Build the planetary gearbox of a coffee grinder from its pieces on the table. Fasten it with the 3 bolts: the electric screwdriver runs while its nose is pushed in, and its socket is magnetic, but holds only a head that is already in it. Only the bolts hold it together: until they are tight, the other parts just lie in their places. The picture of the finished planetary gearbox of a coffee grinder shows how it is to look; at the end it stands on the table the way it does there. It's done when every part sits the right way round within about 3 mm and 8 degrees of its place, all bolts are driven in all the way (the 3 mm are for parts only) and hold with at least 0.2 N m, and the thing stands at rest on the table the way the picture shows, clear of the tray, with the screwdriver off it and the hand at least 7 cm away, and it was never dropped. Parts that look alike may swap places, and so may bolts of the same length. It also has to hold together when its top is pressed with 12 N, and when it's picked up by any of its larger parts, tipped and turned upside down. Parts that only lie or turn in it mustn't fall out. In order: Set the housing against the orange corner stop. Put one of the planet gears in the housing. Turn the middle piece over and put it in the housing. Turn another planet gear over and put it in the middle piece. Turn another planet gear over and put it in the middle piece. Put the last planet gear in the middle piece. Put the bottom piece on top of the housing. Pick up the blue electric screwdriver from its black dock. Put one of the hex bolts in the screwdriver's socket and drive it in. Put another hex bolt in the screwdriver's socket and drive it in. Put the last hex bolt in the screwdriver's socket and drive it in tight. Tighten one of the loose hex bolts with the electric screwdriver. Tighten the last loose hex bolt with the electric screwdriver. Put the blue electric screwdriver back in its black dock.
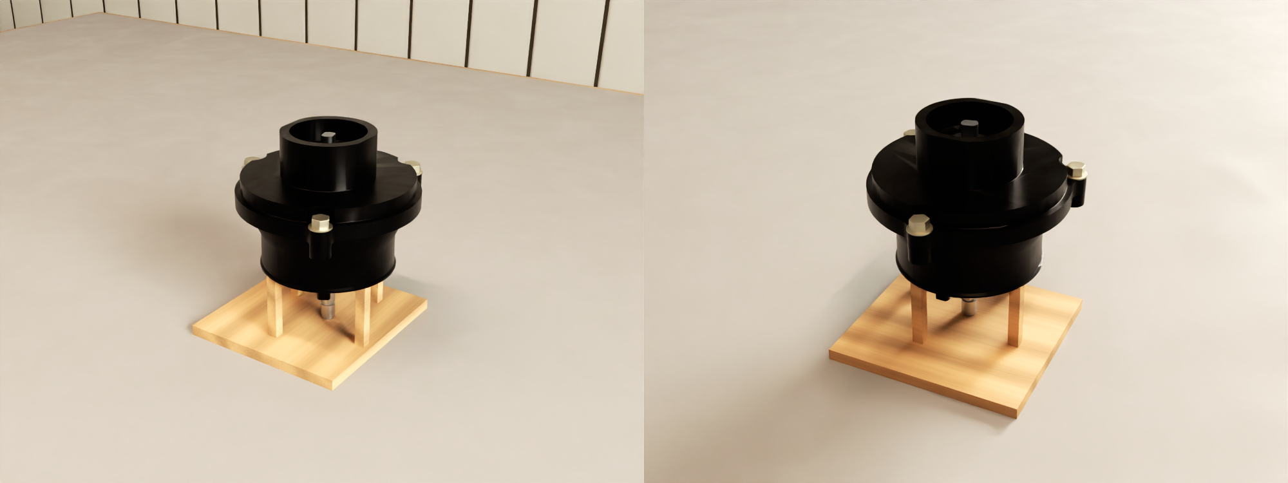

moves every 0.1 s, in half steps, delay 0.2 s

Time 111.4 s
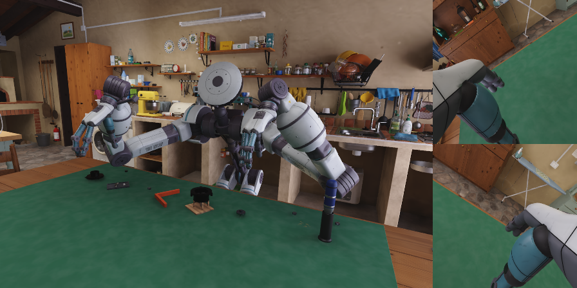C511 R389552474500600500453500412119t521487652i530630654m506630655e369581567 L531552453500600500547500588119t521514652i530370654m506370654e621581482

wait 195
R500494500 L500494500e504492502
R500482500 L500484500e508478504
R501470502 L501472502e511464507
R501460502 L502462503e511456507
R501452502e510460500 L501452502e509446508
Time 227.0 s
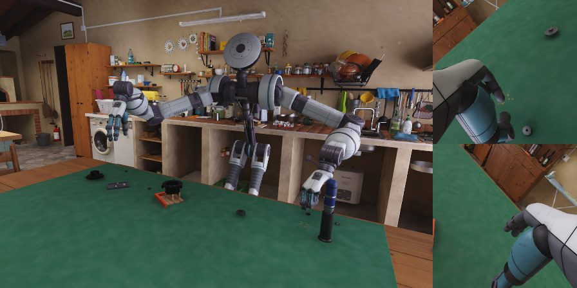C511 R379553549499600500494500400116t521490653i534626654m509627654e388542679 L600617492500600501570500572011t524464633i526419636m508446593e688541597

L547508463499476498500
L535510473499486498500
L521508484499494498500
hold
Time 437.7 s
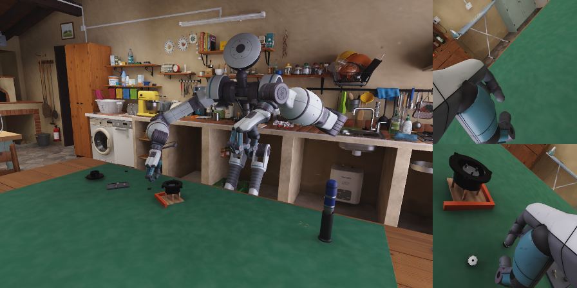C511 R417621574500600500477500403011t524536633i526580635m509555593e393557710 L525554470500600500580500560011t524465633i526419635m508446593e636530547

R533524510
R515528503
R503522500
R500514500
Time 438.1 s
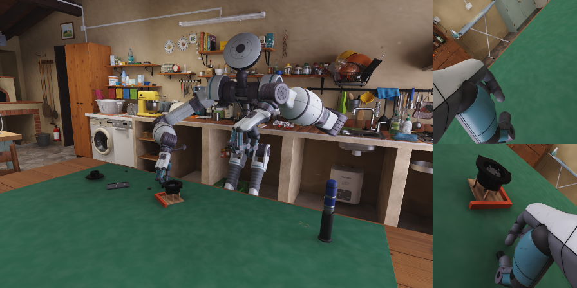C511 R427626578500600500477500403011t524536633i526580635m509555593e396562712 L525554470500600500580500560011t524465633i526419635m508446593e636530547

R500508500
hold
hold
hold
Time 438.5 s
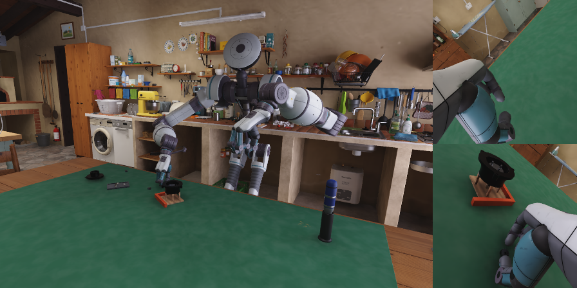C511 R427629577500600500477500403011t524536633i526580635m509555593e397563712 L525554470500600500580500560011t524465633i526419635m508446593e636530547

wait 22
R500502500
hold
R498504501
hold
R500504500
hold
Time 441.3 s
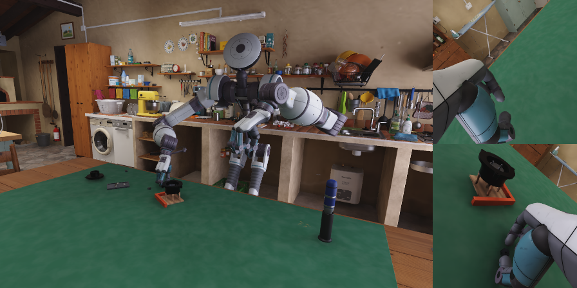C511 R427629578500600500477500403011t524536633i526580635m509555593e397563712 L525554470500600500580500560011t524465633i526419635m508446593e636530547

R501502502
R501502502
R500504500
hold
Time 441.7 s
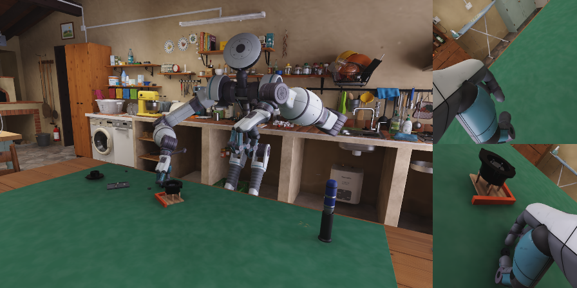C511 R427630578500600500477500403011t524536633i526580635m509555593e397564712 L525554470500600500580500560011t524465633i526419635m508446593e636530547

R500500500
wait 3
Ri500501501
hold
Ri500501500
hold
hold
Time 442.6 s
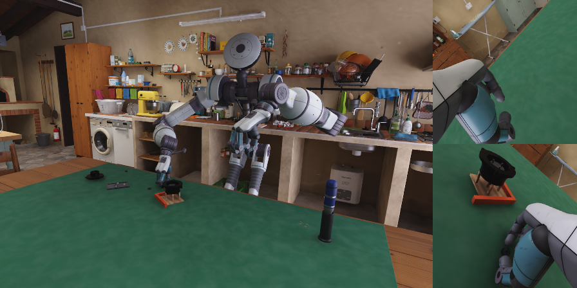C511 R427630578500600500477500403012t524536633i526581635m509555593e397564713 L525554470500600500580500560011t524465633i526419635m508446593e636530547

Ri499501500
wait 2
Rt500504500i500496501
R500498500
Ri501495500
Rt501502500i501494500
Rt501502500i501494500
Ri500495500
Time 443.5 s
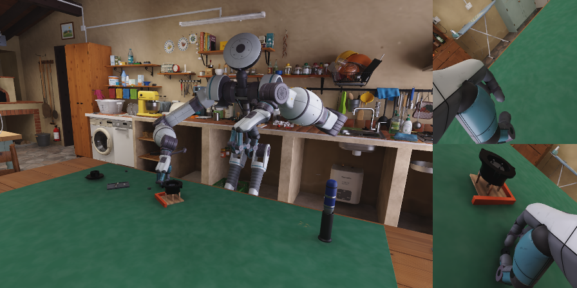C511 R427630578500600500477500403007t524539633i526578636m509555593e397564712 L525554470500600500580500560011t524465633i526419635m508446593e636530547

Rt500499499i500499499
R500500500t500501498i500498497m500500498
Rt500504498i501496497m500499496
hold
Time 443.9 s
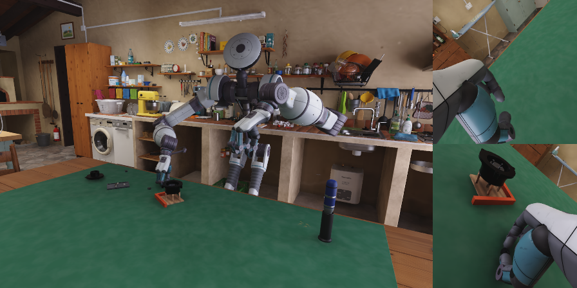C511 R427629578500600500477500403004t524540634i527573636m509555593e397564712 L525554470500600500580500560011t524465633i526419635m508446593e636530547

Rt500503499i500497500m500500496
Rm500500496
Rm500500496
Rm500500497
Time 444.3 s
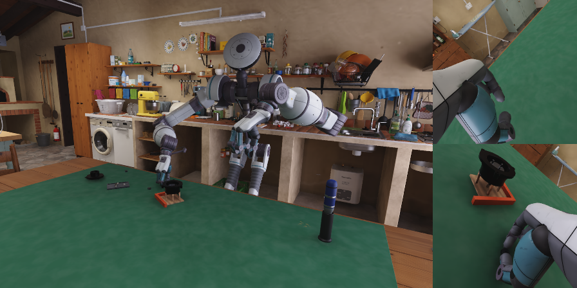C511 R427629578500600500477500403003t524540633i527573635m509554589e397564712 L525554470500600500580500560011t524465633i526419635m508446593e636530547

Rt501505499i501496499m500500497
Ri501495498m500501497
Rt501506498m500500497
Rm500501497
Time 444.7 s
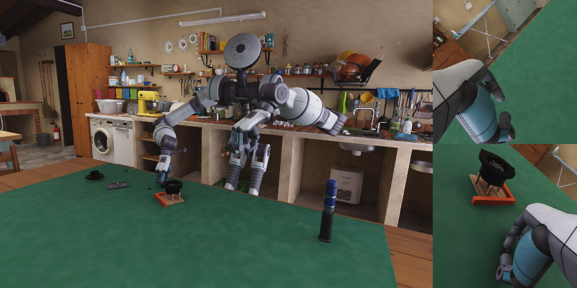C511 R427629578500600500477500403003t524540633i527572635m509554585e397563712 L525554470500600500580500560011t524465633i526419635m508446593e636530547

Ri501494498m500501497
hold
Rm500501498
hold
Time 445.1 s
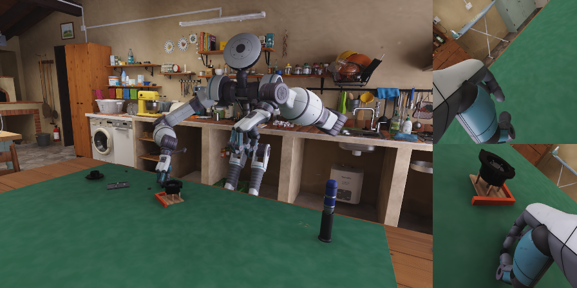C511 R427629578500600500477500403003t524540633i527572635m509555581e397563712 L525554470500600500580500560011t524465633i526419635m508446593e636530547

R500502500
R500492497
R499478493
R500452480
R498432468500498500500
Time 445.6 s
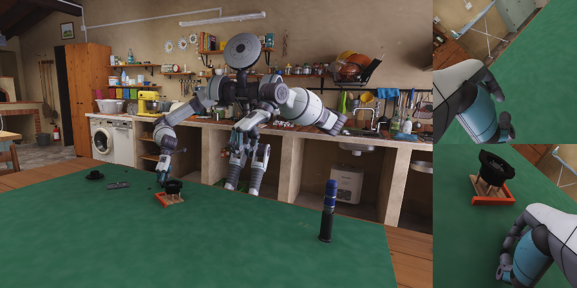C511 R427629578500600500477500403004t524540633i527572636m509556579e397563712 L525554470500600500580500560011t524465633i526419635m508446593e636530547

R499420453
R497420441501496502500
R494424431501496502500
R493430422500496500500e497486421
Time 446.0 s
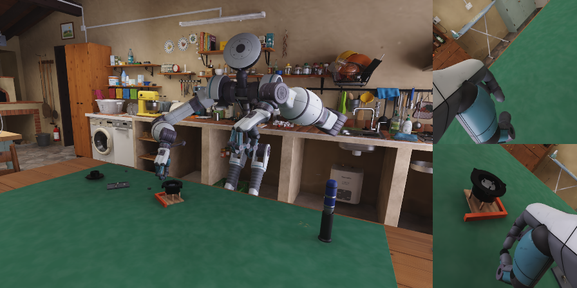C511 R427616571500600500478500403004t524540633i527572636m509556579e395561706 L525553470500600500580500560011t524465633i526419635m508446593e636530547

R491448413500496500500i501495497
R492464405500496500500
R494484401500494500500
R492492395
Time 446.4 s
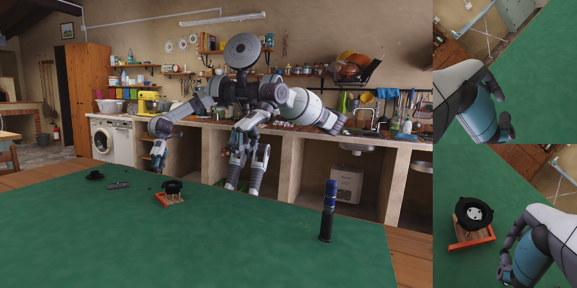C511 R425601555499600500480500402004t524540633i527572636m509556579e395559690 L525553470500600500580500560011t524465633i526419635m508446593e636530547

R493498399498496501500
R496500410498496501500
R496500432e519492442
R497500457
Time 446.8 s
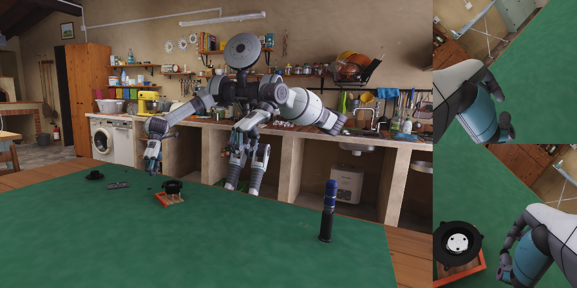C511 R424599533500600501484501401004t524540633i527572636m509556579e400560669 L525554470500600500580500560011t524465633i526419635m508446593e636530547

R497500480
hold
hold
hold
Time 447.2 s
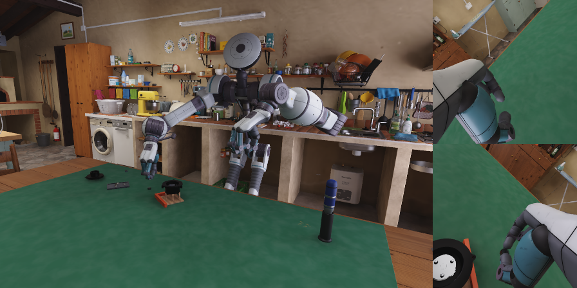C511 R423599523500600501485501401004t524540633i527572636m509556579e403559660 L525554470500600500580500560011t524465633i526419635m508446593e636530547

hold
hold
hold
hold
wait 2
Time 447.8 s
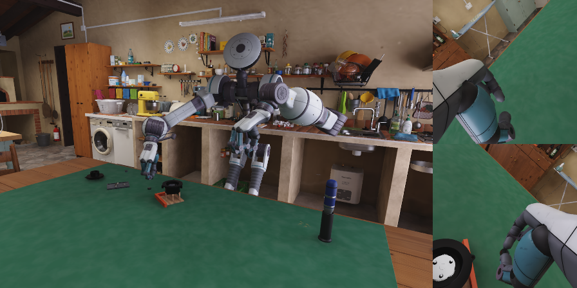C511 R423599523499600500485500401004t524540633i527572636m509556579e403559660 L525554470500600500580500560011t524465633i526419635m508446593e636530547

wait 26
R507500502500498500500
R516502505500496500500
R535504513500494500500
R557508521500492500500i501494497
R575510528500490500500t502506498
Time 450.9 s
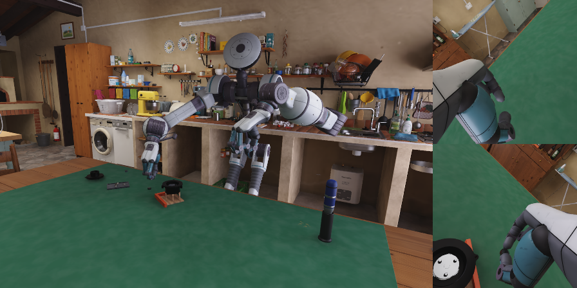C511 R425599523499600500487500401004t524540633i527572636m509556579e404559660 L525554470500600500580500560011t524465633i526419635m508446593e636530547

R582510530500488500500
R576514530500488500500
R564516524502490499500t501506498
R545520516
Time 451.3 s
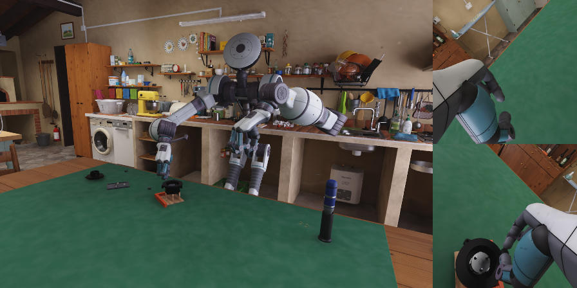C511 R441601529499600500495499400004t525540634i527572636m509556579e405563663 L525554470500600500580500560011t524465633i526419635m508446593e636530547

R525522509502498499500
R510520503e500504503
R503514500499498498500
hold
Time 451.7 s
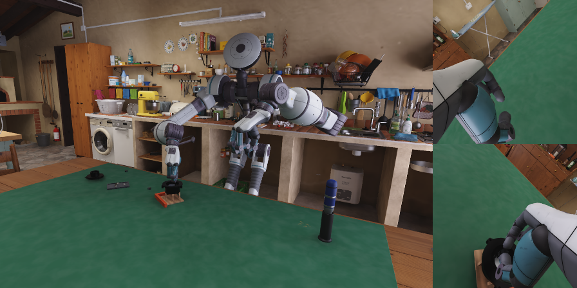C511 R449606532499600500498500400004t525540634i527572636m509556579e407566664 L525554470500600500580500560011t524465633i526419635m508446593e636530547

hold
hold
hold
hold
hold
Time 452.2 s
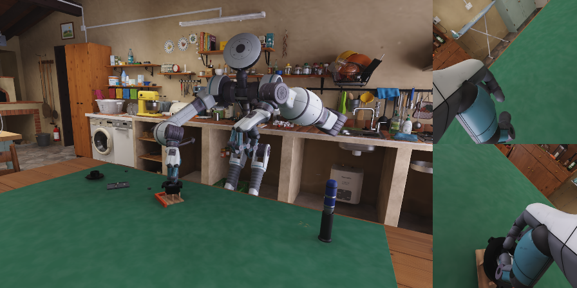C511 R450607532500600500499500400003t525540634i527572636m509556579e406566664 L525554470500600500580500560011t524465633i526419635m508446593e636530547

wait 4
R500502500
R500506500
Rt500506497
R500504500
R500504500
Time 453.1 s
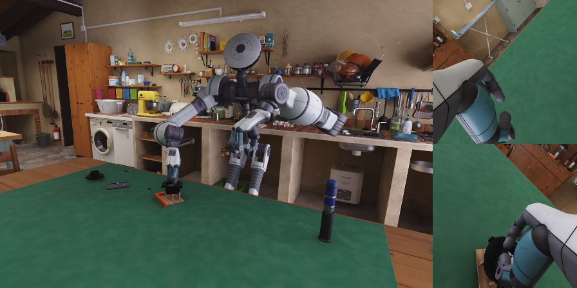C511 R449608532500600500499500400003t525540634i527572636m509556579e407567664 L525554470500600500580500560011t524465633i526419635m508446593e636530547

hold
hold
R500502500
hold
R500502500
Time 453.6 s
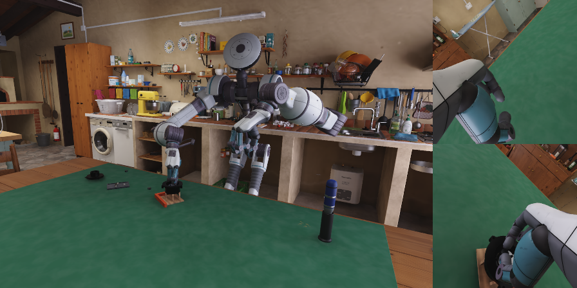C511 R449608532500600500499500400003t525540634i527572636m509556579e407567664 L525554470500600500580500560011t524465633i526419635m508446593e636531547

R500502500
R500504500
Rt500506497i501494497
R501504502
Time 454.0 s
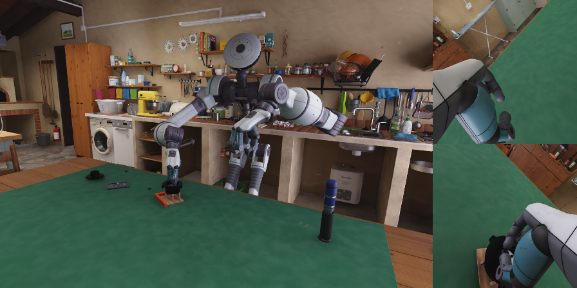C511 R449609532500600500499500400002t525541633i527571635m509556579e407567665 L525554470500600500580500560011t524465633i526419635m508446593e636530547

R500504500t500503500i500498500
R500504500t500502500i500499500
R500500500t500502500i500498500
Rt500503500
